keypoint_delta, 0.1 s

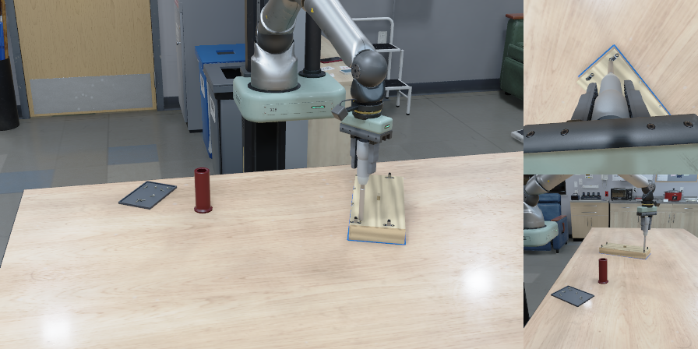R 231 584 1421, 0 100 0, -70 0 71, 35. Base. Camera 771, 0 39 92, 100 0 0

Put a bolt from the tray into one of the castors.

R501501499496501514500500489 B500500500
